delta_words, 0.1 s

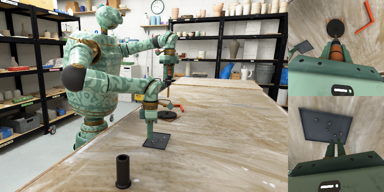R 27 346 747, 0 100 -1, 7 -1 -100, 10. L 144 135 1088, 0 100 0, 82 0 57, 32. Base. Camera 385, 0 23 97, 100 0 0

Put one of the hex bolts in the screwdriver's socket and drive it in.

R left 1 down 8 L up 1 close 10
